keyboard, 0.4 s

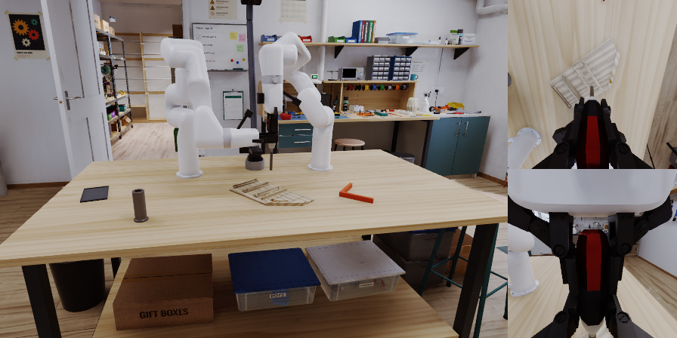R 63 245 1192, 100 0 9, 9 1 -100, 29. L 69 197 1193, 2 100 0, 17 0 -99, 28. Camera 1245, 0 30 96, 100 0 0

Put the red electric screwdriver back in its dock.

R> x29 L> f1 z22
